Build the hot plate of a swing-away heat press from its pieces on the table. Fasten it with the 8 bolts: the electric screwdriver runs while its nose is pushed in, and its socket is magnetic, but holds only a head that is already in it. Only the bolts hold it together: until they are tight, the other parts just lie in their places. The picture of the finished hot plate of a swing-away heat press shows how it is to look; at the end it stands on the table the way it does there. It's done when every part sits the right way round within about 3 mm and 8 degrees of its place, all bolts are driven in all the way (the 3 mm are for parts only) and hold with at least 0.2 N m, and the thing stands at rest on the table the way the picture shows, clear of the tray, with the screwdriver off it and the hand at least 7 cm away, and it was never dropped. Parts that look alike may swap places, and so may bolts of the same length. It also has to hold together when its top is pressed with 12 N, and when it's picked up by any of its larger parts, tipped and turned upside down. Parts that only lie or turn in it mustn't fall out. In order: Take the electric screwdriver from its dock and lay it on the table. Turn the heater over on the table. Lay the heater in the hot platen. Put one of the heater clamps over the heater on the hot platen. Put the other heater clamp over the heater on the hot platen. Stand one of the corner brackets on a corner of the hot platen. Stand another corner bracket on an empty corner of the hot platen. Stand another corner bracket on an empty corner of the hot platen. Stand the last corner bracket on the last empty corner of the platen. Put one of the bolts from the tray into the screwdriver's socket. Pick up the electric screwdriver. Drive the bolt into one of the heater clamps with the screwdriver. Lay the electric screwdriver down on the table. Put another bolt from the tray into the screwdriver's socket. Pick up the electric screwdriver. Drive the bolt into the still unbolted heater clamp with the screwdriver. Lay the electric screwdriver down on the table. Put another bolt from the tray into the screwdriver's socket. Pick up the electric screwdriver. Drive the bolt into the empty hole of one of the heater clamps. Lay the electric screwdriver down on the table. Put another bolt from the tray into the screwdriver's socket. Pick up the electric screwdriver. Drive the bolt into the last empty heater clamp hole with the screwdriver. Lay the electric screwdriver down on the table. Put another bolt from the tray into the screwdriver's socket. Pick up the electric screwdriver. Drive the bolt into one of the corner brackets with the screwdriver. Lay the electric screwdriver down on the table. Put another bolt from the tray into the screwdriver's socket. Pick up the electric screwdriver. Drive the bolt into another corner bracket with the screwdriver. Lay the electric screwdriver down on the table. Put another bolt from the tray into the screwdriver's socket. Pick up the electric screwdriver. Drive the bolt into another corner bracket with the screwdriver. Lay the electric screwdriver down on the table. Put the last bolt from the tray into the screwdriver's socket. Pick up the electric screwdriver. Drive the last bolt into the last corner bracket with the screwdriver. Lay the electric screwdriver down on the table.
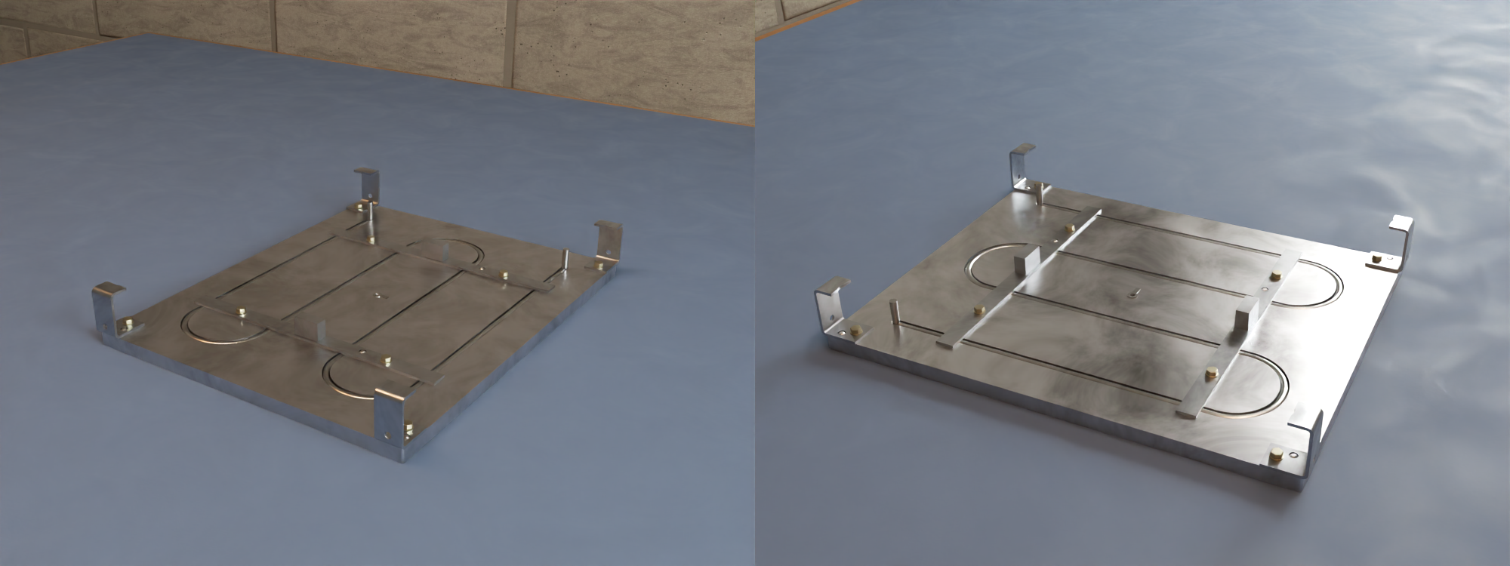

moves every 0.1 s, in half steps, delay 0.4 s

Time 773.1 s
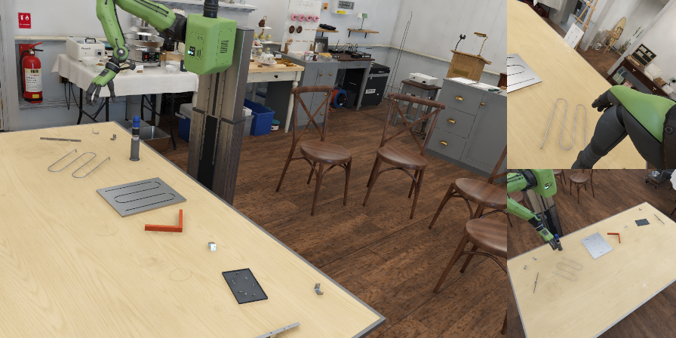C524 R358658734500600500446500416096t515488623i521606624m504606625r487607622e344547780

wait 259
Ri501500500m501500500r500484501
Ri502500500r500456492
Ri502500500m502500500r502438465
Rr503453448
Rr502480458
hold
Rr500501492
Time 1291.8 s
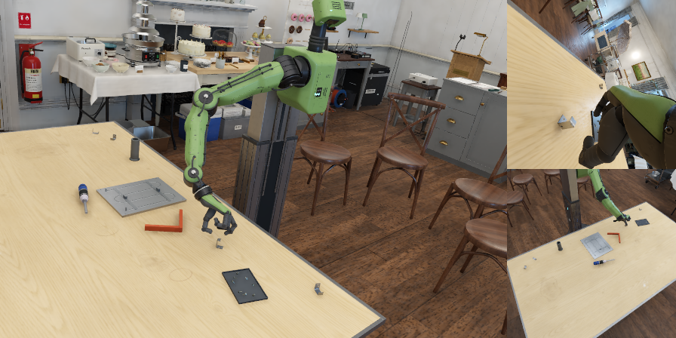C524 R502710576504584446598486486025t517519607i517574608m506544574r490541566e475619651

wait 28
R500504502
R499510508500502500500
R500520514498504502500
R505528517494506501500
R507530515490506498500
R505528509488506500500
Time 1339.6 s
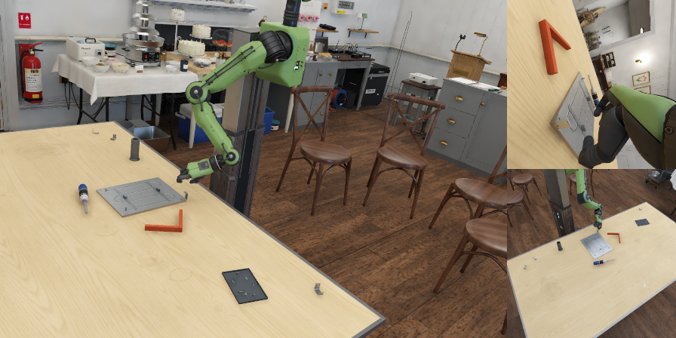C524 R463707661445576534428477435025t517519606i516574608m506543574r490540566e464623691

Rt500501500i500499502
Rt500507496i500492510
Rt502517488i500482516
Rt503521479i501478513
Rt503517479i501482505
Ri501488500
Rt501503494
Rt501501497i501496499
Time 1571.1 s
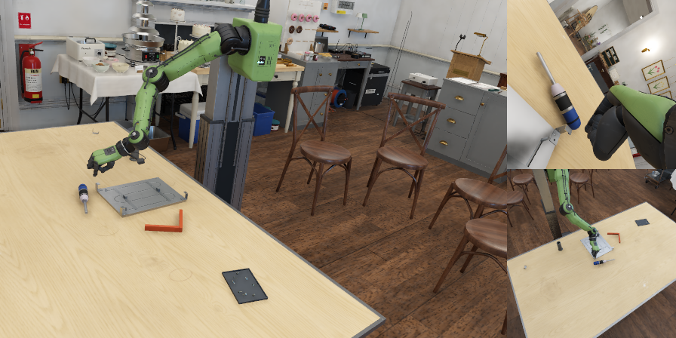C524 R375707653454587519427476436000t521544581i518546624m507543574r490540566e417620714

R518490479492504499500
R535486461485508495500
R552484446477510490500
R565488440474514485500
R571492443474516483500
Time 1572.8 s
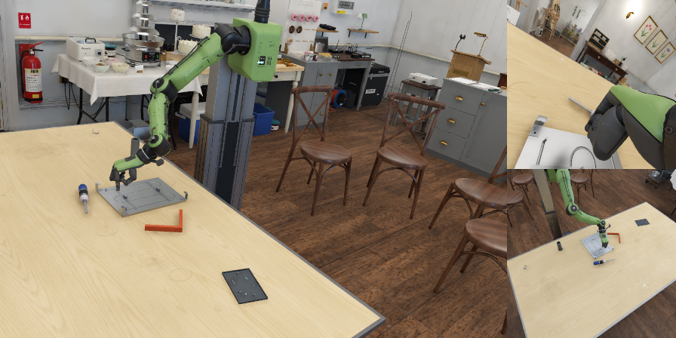C524 R405706629479597492409477465000t521544581i518548625m507543574r490540566e428629706

R486502512500504502500 B497500484
R472504522497506504500 B495500473
R458506531497508504500 B493500462
R455508537497510504500 B492500453
R459508538497508504500 B490501445
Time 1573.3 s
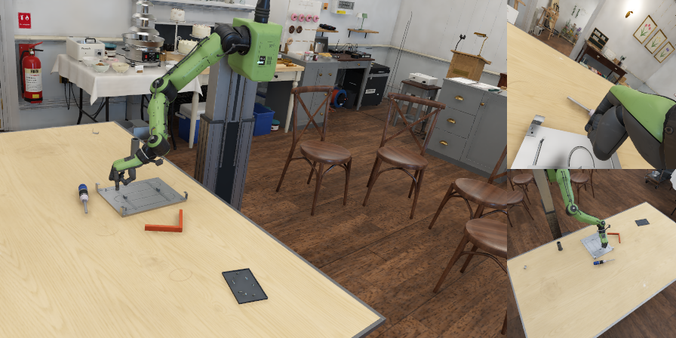C524 R403706631479597493408477467000t521544581i518548625m507543574r490540566e427629707

R465506537499508504500 B489501438
R469504537499506504500 B487501431
R474504534499506504500 B487501425
R478504533499506504500 B486501421
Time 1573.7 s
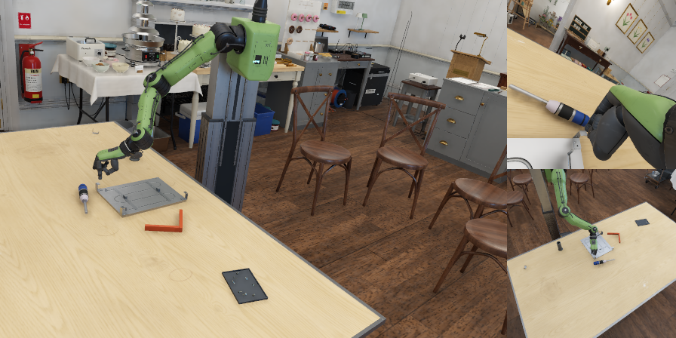C524 R378708654475597495405474484000t521544581i518548625m507543574r490540566e418628720

R485502528 B485501418
R490502521500502502500 B484501416
R495500515500502502500 B485501415
R498500510 B485501416
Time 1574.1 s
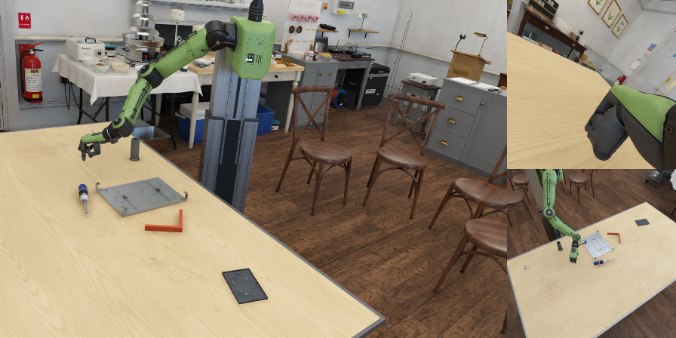C524 R350709696472596502404472508000t521544581i518548625m507543574r490540566e405626747

R502498502 B485501418
R503498492 B486501422
R505496485500498500500 B487501427
R504496476 B488501433
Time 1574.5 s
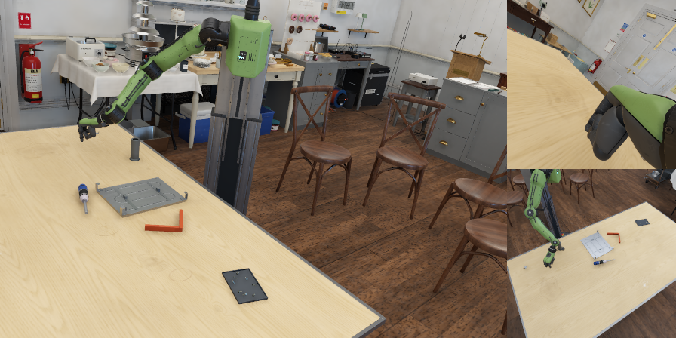C524 R332710748472596509410471532000t521544581i518548625m507543574r490540566e399625781

R503494468500496498500 B489501440
R502494464498494498500 B491501448
R501492458498494498500 B492501457
R498492451499494496500 B494501467
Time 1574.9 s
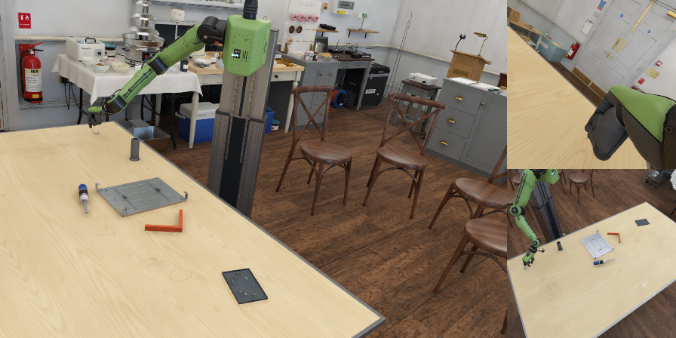C524 R329710791475596515419471551000t521544581i518548625m507543574r490540566e401626811

R497492447499492496500 B495500477
R497492445499490496500 B497500487
R497492445497492495500
R498492451497492495500
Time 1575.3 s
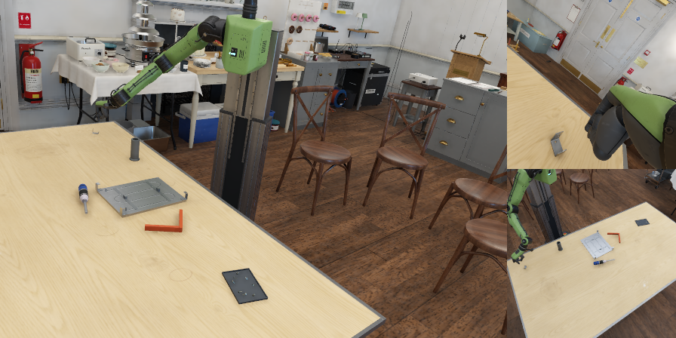C524 R331708813478596516424473560000t521544581i518548625m507543574r490540566e406626829

R498494463498494498500
R499496480
R500500490
R501500496500498500500
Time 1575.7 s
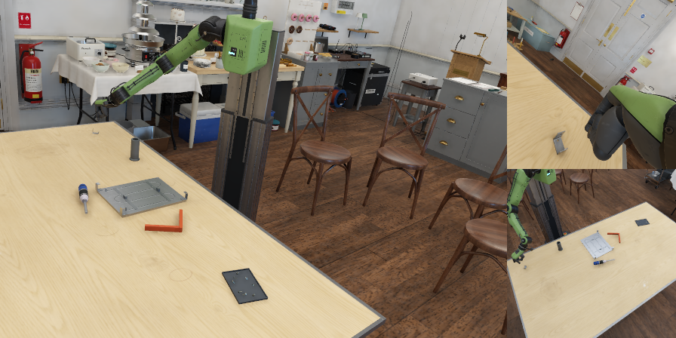C524 R331707809481597514422476558000t521544581i518548625m507543574r490540566e408628831

hold
R500500500500500500500
R500500500
hold
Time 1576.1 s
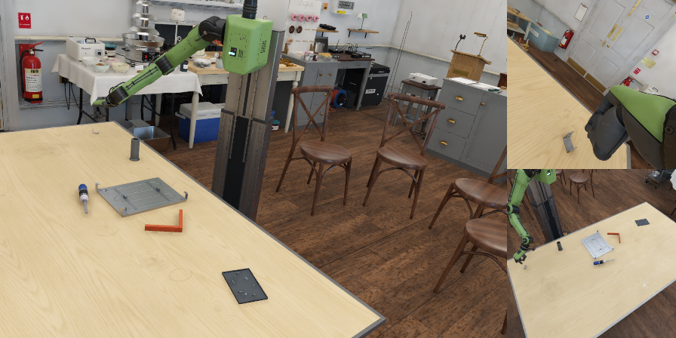C524 R331706804482597513421478556000t521544581i518548625m507543574r490540566e407629829

hold
hold
hold
hold
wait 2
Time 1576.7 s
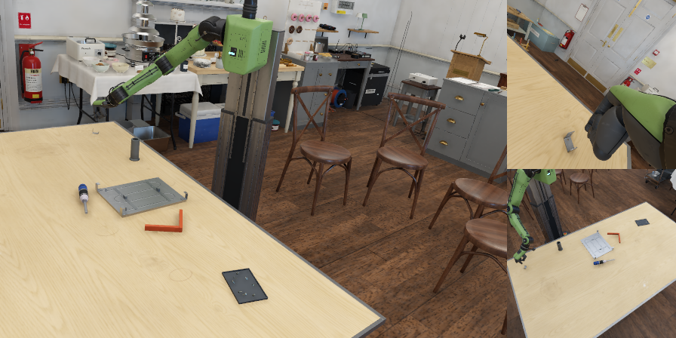C524 R331706804482597513420478556000t521544581i518548625m507543574r490540566e407629829

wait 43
R498502498500496500500
R493508493498488498500
R488514490496480497500
R486524489497472495500
R487528494497470493500
R492528501499480496500
R495522505499490496500
R497518504
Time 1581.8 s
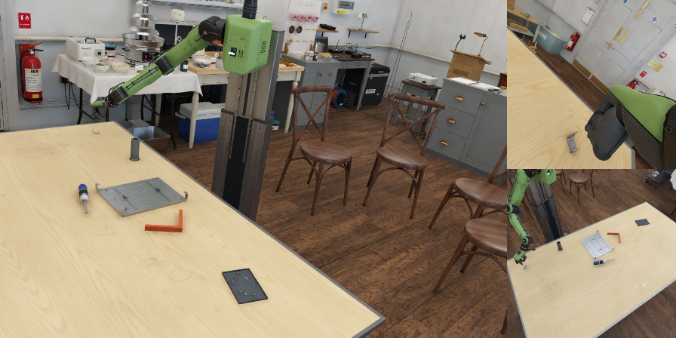C524 R329708803482598510416479550000t521544581i518548625m507543574r490540566e407629829

R500512498498500498500
R500506498
R502502498500502500500
hold
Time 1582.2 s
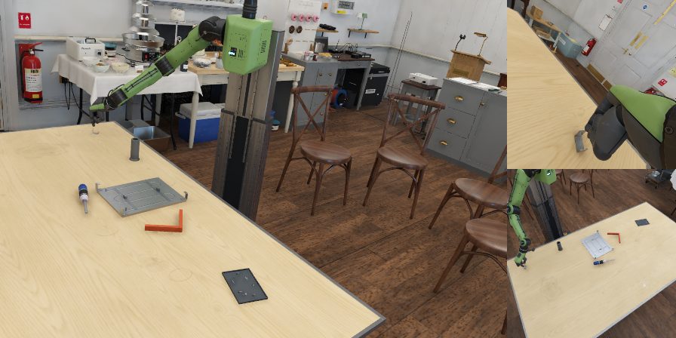C524 R327713803484599507409483537000t521544581i518548625m507543574r490540566e408630827

R500500500
hold
hold
hold
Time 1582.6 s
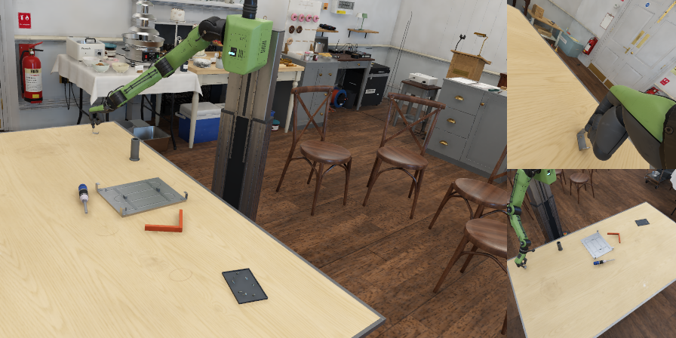C524 R327715803485599506409484537000t521544581i518548625m507543574r490540566e408631826

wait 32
R502504502500500500500
R502508502
R500508500500500498500
R498504498
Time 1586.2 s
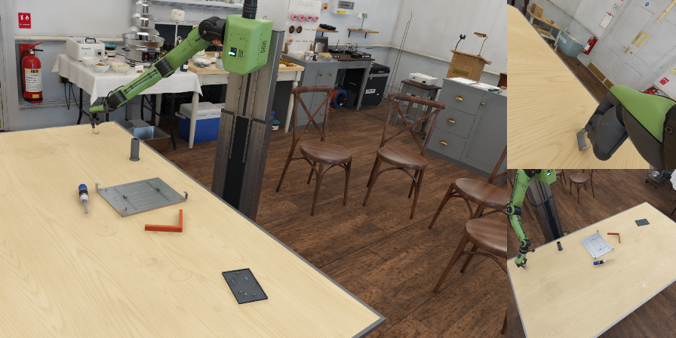C524 R327715803486599506409484538000t521544581i518548625m507543574r490540566e408631826

R496502499
R494502499
R492504499
R492502499i499500500
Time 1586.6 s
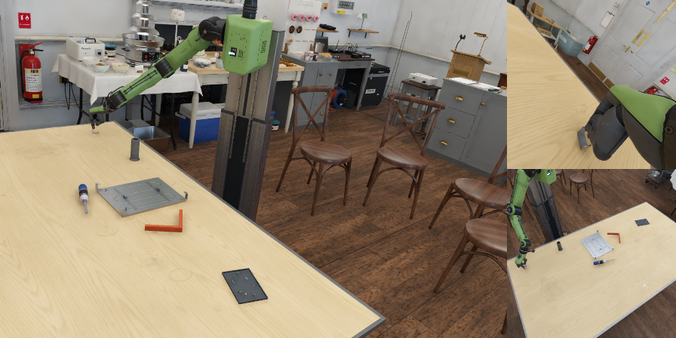C524 R327716803486599506409485538000t521544581i517548625m507543574r490540566e408632825

R492502499i499499500
R492502499
R492504499498500500500
R494504497i500499500
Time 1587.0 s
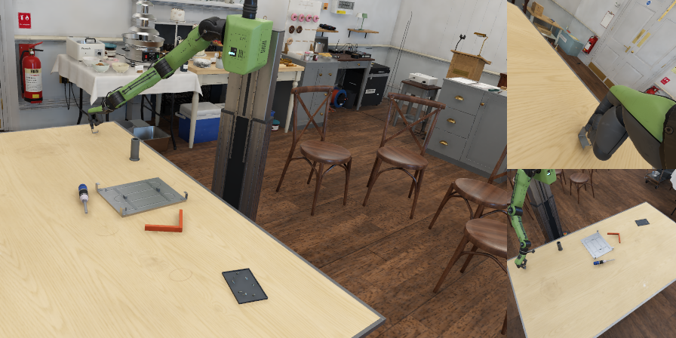C524 R326717803486599506409485538000t521544581i517548625m507543574r490540566e408632823

R494504499i499500500
R494504499i500499500
R494504499500500498500i500501500
R494504497
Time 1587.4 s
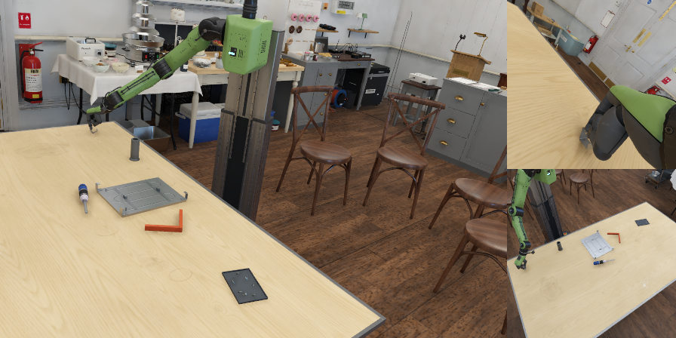C524 R324718802487599505409486538000t521544581i517548624m507543574r490540566e407633820

R494504499
R494506499
R496506499498500500500
R496506499
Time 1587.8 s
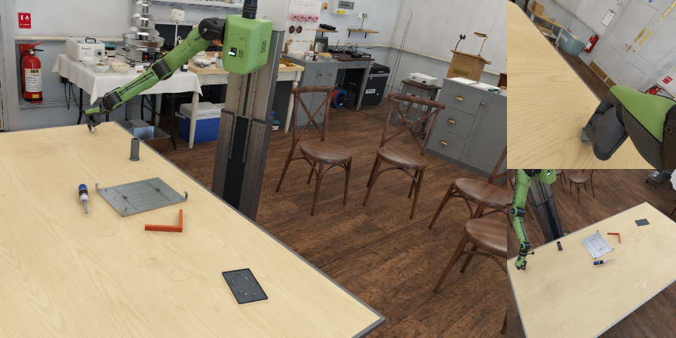C524 R323719802488599506408486538000t521544581i517547624m507543574r490540566e407633818

R498506500
R498504500500498498500
R498504500
R498500500500500500500
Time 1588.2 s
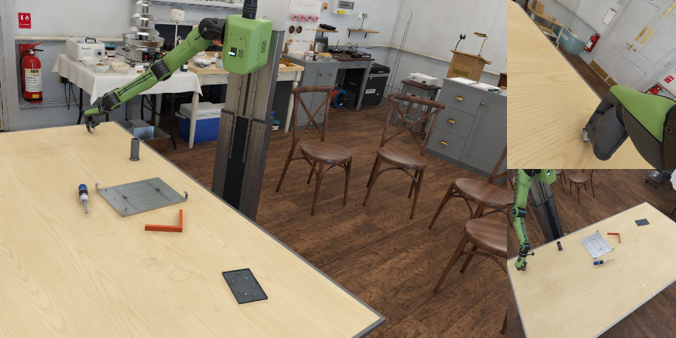C524 R322720802488599505408487538000t521544581i517548624m507543574r490540566e406633815

R496494499
R494486499502500502500
R492480499502500502500
R492476499501502504500
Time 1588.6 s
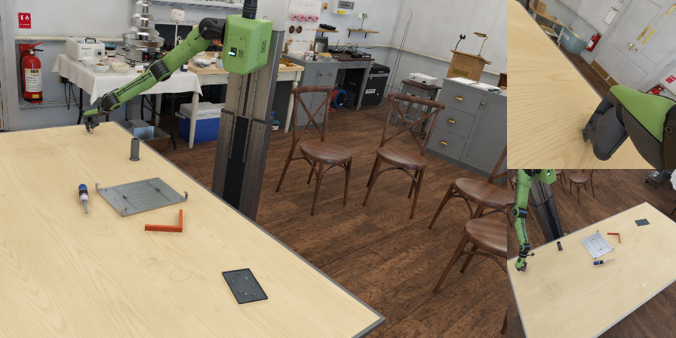C524 R321721802489599505408488537000t521544581i517548624m507543574r490540566e405633812

R496472499501502504500
R500470500503500505500
R502474500503500505500
R500480500
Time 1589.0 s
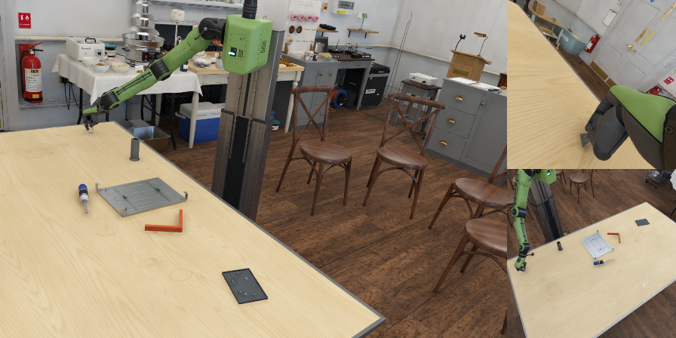C524 R320718802488599506408486537000t521544581i517548624m507543574r490540566e405633813

hold
hold
hold
hold
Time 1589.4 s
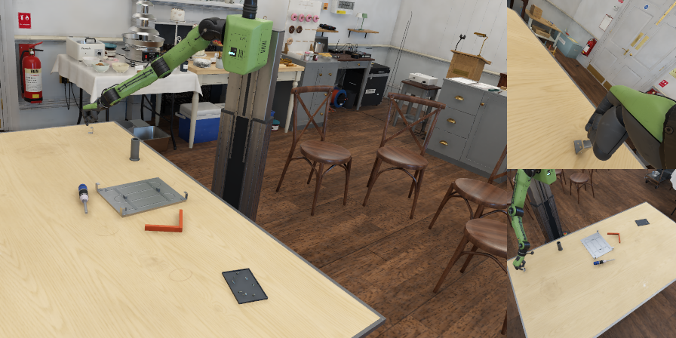C524 R319712802484598507409483538000t521544581i517548624m507543574r490540566e405631819

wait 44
R500496500500500500500
R500488500502500502500
R502484500
hold
hold
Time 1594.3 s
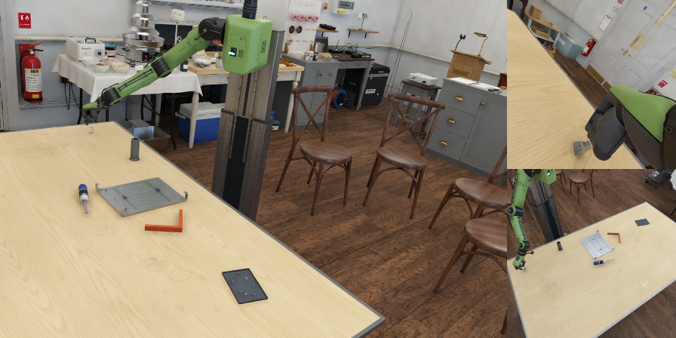C524 R319712802484598508409482538000t521544581i517548624m507543574r490540566e405631820

hold
hold
R500498498
hold
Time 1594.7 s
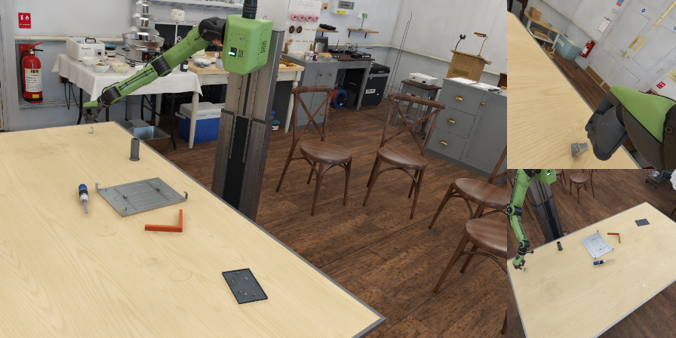C524 R320710802483598508409481538000t521544581i517548624m507543574r490540566e405630822

Rt500500504i499505502
R500500500t499496522i498521504
Rt497476540i498540503
Rt495452537i499546498
Rt496450519i500536495
Rt498470504
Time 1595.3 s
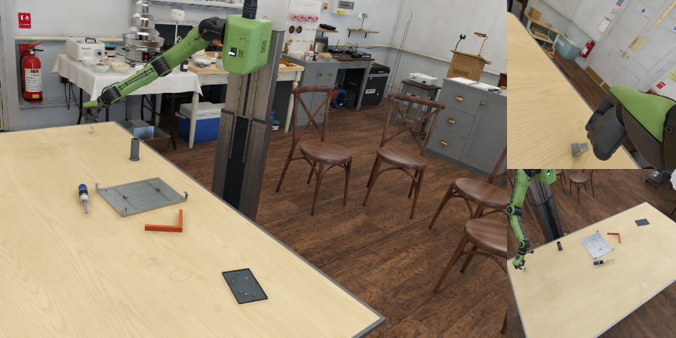C524 R319710801483598508409481538000t521544583i517552626m507543574r490540566e405630822

Rt499487498
Rt499495499
hold
hold
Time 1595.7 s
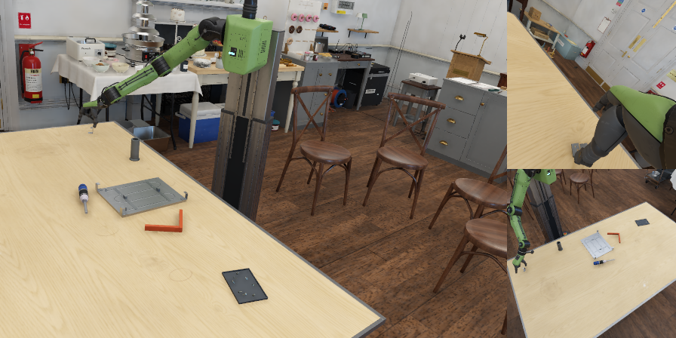C524 R319710801483598508409481538061t516496625i515602625m507543574r490540566e405630822

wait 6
R502494502502498500500t501505501i500489501
R503480505512488500500t501511501i500483498
R507468507523480498500t500513501i500485496
R509464510529476497500t500511498i500486486
R509462510529476497500t500511492i501488485
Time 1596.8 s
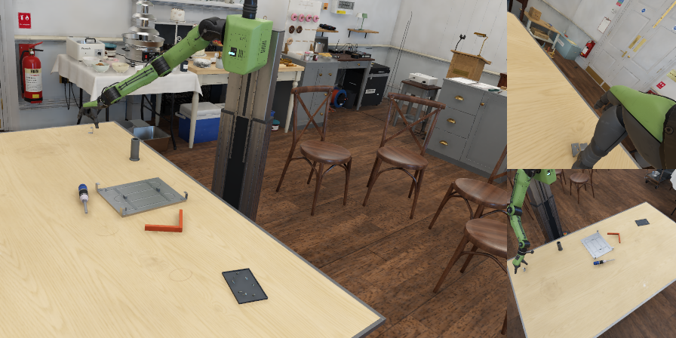C524 R319710801483598508409481538071t515488623i515605624m507543574r490540566e405630822

R509462510529476497500t500513484i501490489
R509464510529476497500t501510485i501497496
R510464510529476497500t500508491i500500499
R513462508531476497500t500506499i501493498m500500499r500500499
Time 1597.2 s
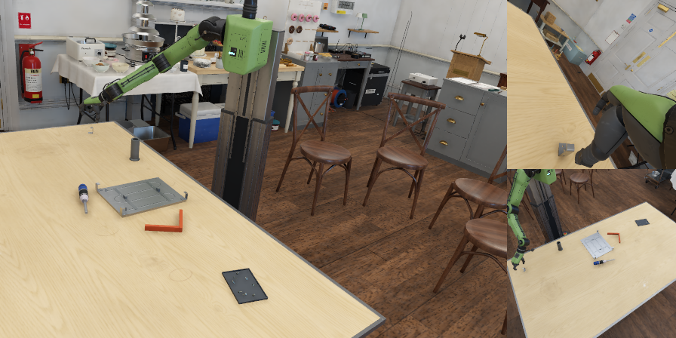C524 R321703804482596522405477521044t515504623i515581615m507543574r490540566e404626827

R513462508531478497500t500513499i502485495m500500497r500500497
R511468508527482498500t502520495i504479492
R508482503514490498500t500495498i499506502m500500499r500500499
Rt500491500m500500502r500500503
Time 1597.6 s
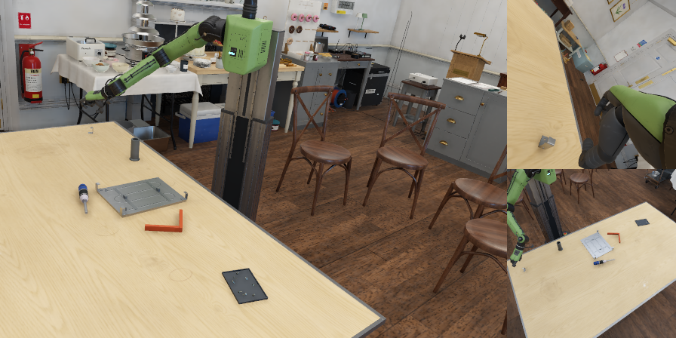C524 R322695807479590538403477499028t516517608i516576608m507543574r490540566e402620834

Rt499489501
R500502500500500500500t500497500m500500502
R500500500
R500500500
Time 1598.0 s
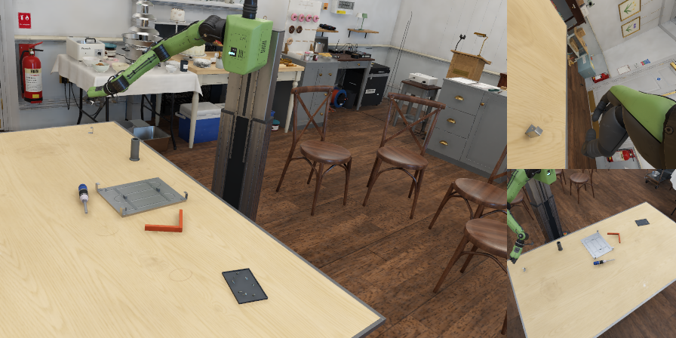C524 R324689808475584549403480485014t517526606i518565605m507543572r490540563e400615837

R500508500
R500524500e500526500
R500542500e498544502
R500556498e498558502
R500560498e498562502
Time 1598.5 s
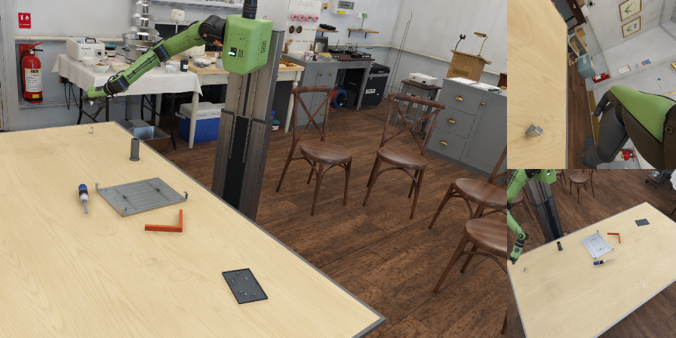C524 R324689808475584549403480485024t516520607i516574608m507543574r490540566e400615837

R500562498e497564504
R500556498e495562505
R500546500e493552507
R500532500e492538509
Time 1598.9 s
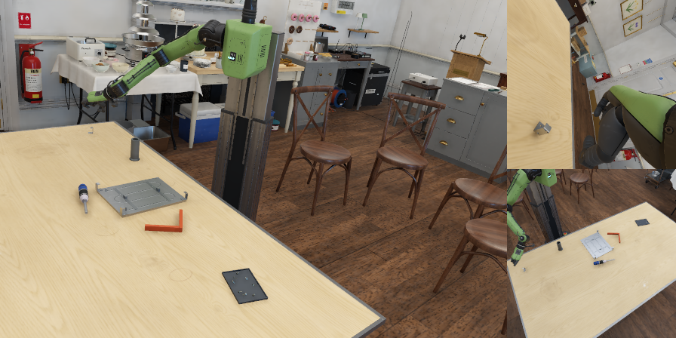C524 R324697808476584548403480486024t516520607i516574608m507543574r490540566e401622837

R500516500
hold
hold
hold
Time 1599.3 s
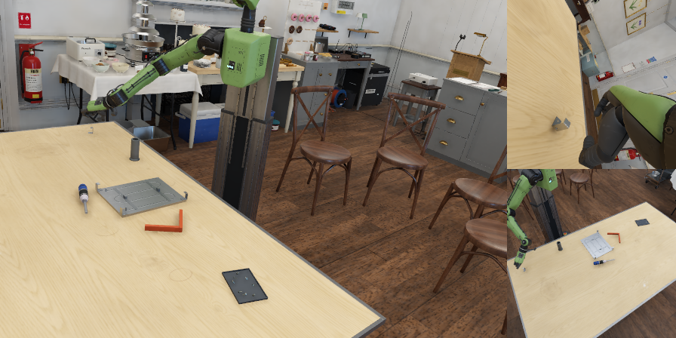C524 R324708808477585548403481486025t516520607i516574608m507543574r490540566e401633836

hold
hold
hold
R502500498
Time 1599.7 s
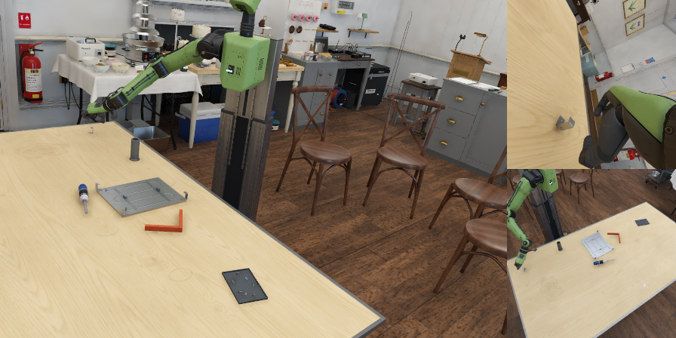C524 R324710808476584548403480486025t516520607i516574608m507543574r490540566e401636837

hold
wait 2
R500498502500500500500
hold
hold
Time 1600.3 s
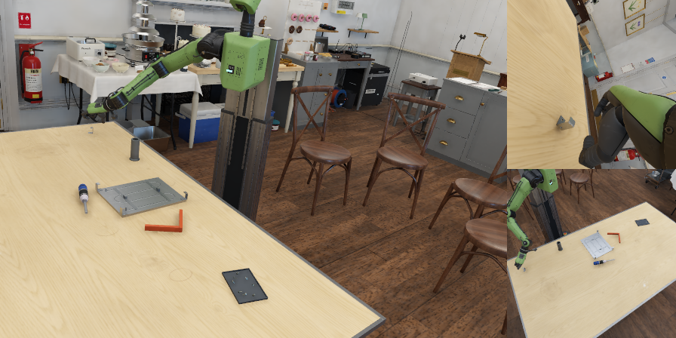C524 R324710808476584548403480486025t516520607i516574608m507543574r490540566e401636837

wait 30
R501504496
R500510488496500497500
R501520484493498495500
R501530482491498494500
R502534486491498494500
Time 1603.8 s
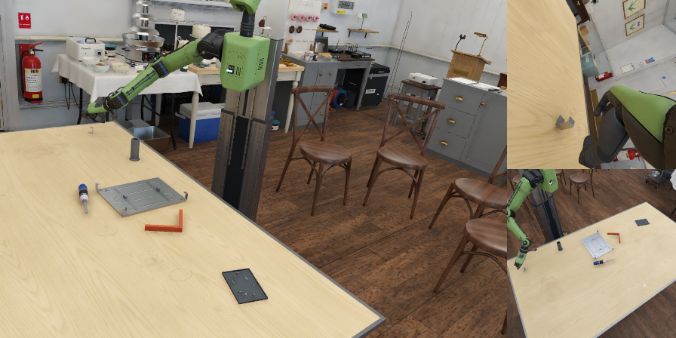C524 R324710808476584548403480485025t516520607i516574608m507543574r490540566e401635837

R499530492493498495500
R500524498
R500518502496500497500
R499512504
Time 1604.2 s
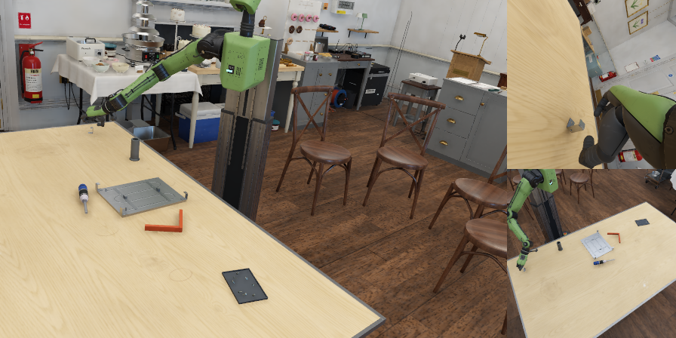C524 R324715805478587544403483486025t516520607i516574608m507543574r490540566e402639835

R500506502
hold
hold
hold
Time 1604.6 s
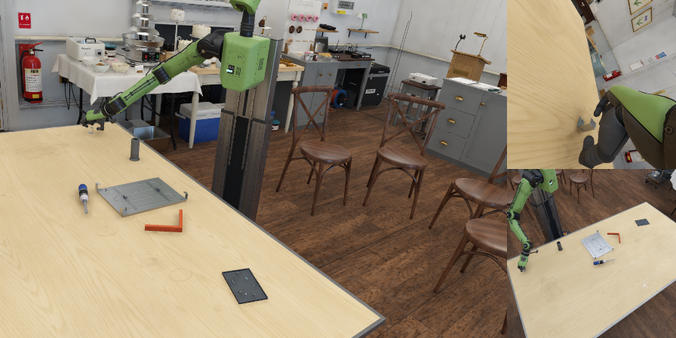C524 R324720804480589541402485486025t516520607i516574608m507543574r490540566e404643833

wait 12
R500506500498498500500
R500510500
R500512500498500498500
R500508498498500500500
hold
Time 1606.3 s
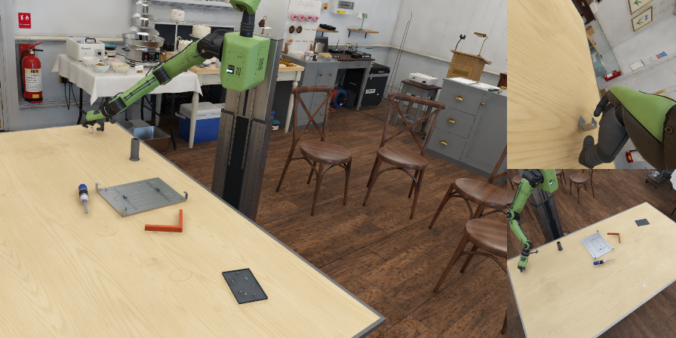C524 R324721805480589541402485486025t516520607i516574608m507543574r490540566e404643833

R500502500
R500500500500500500500
hold
hold
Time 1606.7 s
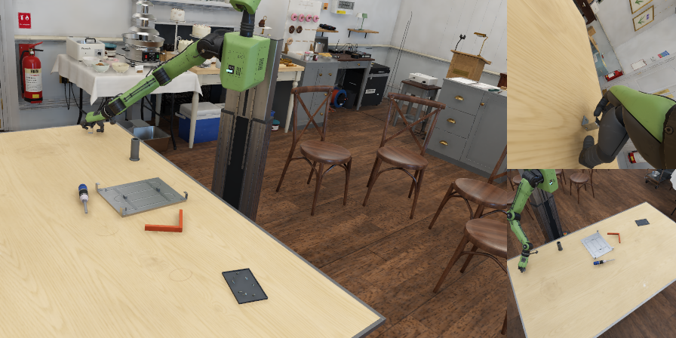C524 R324723804481590539402486485025t516520607i516574608m507543574r490540566e404644832

Rt500503500i500497500
Rt500504500i500495500
Ri501495500
Rt501504500i501495500
Ri501495500
Ri500495500
